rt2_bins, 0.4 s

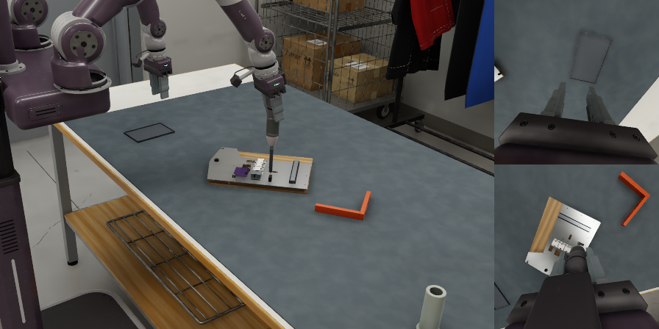R 570 -283 220, 25 -5 -97, -17 -98 1, 36. L 473 205 151, 6 1 -100, -10 100 0, 40. Base. Camera -430 -1482 845, 54 71 -45, 80 -59 2

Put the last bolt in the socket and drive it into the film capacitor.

0 131 128 122 128 128 128 184 128 128 128 128 128 128 146 128 128 128
